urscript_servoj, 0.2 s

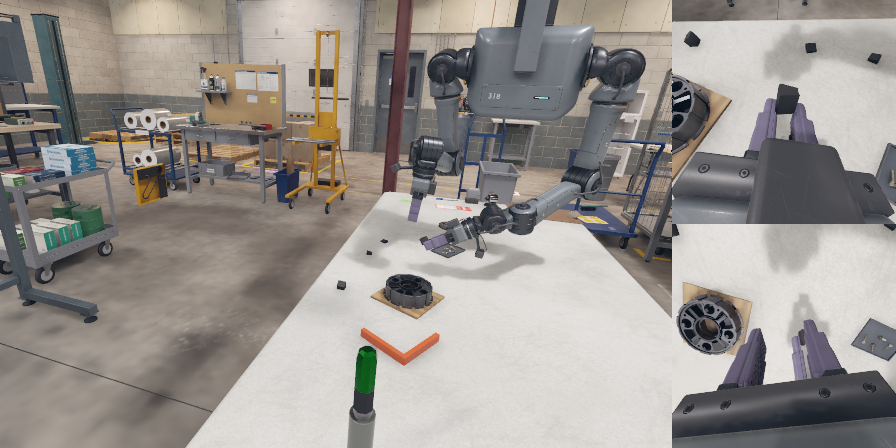R joints -14 -9 7 124 -38 -111 -73, 333 -233 192, 3 -11 -99, -99 -17 -1, 44. L joints -6 0 -35 83 -39 -24 -24, 300 -180 91, 15 -84 -52, -98 -6 -18, 20. Torso joints 558. Base. Camera 1428 5 549, -85 -39 -34, -43 90 4
servoj([-0.2401, -0.1587, 0.1166, 2.1727, -0.6649, -1.9429, -1.2713]) # right
rq_move(136) # right
servoj([-0.0990, 0.0056, -0.6172, 1.4402, -0.6811, -0.4229, -0.4228]) # left
rq_move(202) # left
set_torso([0.558])
set_base([0.000, 0.000, 0.0000])

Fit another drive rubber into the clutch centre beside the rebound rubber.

servoj([-0.3172, -0.1497, 0.1145, 2.2198, -0.6130, -1.9150, -1.2922]) # right
servoj([-0.0951, -0.0241, -0.5728, 1.3490, -0.7469, -0.2753, -0.3860]) # left
rq_move(223) # left
